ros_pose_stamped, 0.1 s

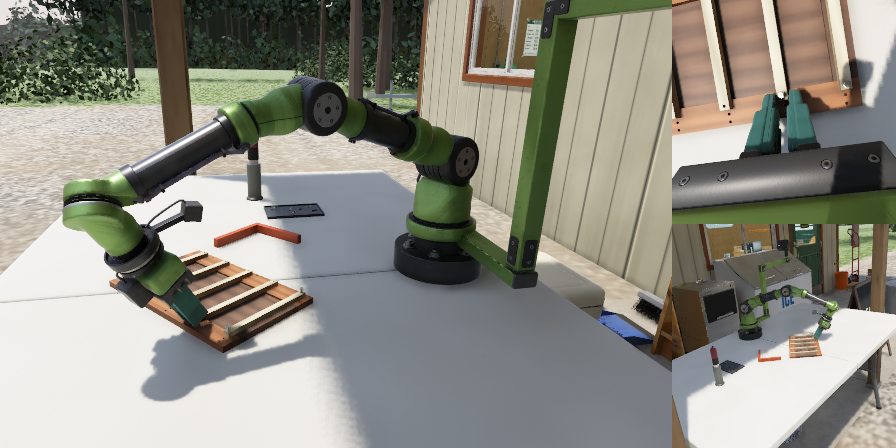R 455 149 32, -41 -32 -85, -62 79 0, 13. Camera 393 787 382, -22 -92 -33, -97 22 2
pose: {position: {x: 0.4554, y: 0.1493, z: 0.0317}, orientation: {x: 0.314, y: -0.910, z: 0.089, w: 0.257}}
gripper: {position: 0.0132}

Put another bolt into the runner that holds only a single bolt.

pose: {position: {x: 0.4554, y: 0.1493, z: 0.0337}, orientation: {x: 0.314, y: -0.910, z: 0.089, w: 0.257}}
